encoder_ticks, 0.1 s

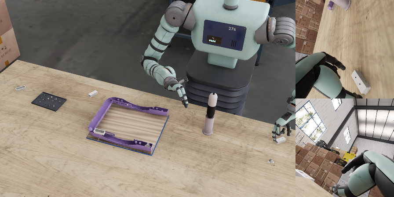R joints 11 27 -23 126 30 -23 25, 458 -55 210, 56 65 -51, 54 18 82, 18, tips 12 18 104, 13 61 106, 5 37 62. L joints -26 49 7 132 65 -58 -18, 307 352 35, 22 22 -95, -70 71 0, 42, tips 13 -2 105, 13 -77 105, 5 -36 62. Torso joints 238. Base. Camera 1505 195 1132, -71 -28 -64, -38 93 1
2173,2350,1782,3483,2384,1789,2328,18,12,18,104,13,61,106,5,37,62,1750,2602,2123,3546,2785,1385,1843,42,13,-2,105,13,-77,105,5,-36,62,238,0,0,2048

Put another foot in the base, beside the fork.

2173,2350,1782,3482,2384,1789,2328,18,12,18,104,12,60,105,5,37,62,1745,2583,2111,3533,2767,1398,1825,42,13,-2,105,13,-77,105,5,-36,62,239,0,0,2048
